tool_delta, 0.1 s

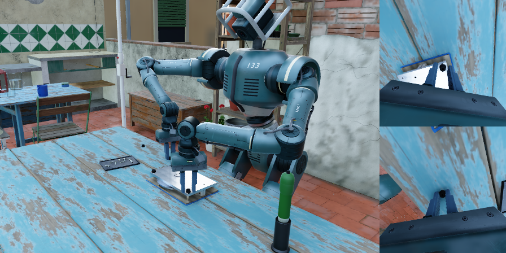R -81 552 1351, 1 100 0, -90 1 -43, 15. L 0 520 996, 0 100 0, -98 0 -18, 24. Base. Camera 567, 0 30 96, 100 -1 0

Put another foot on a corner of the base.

R500500495500500500494 L500500496
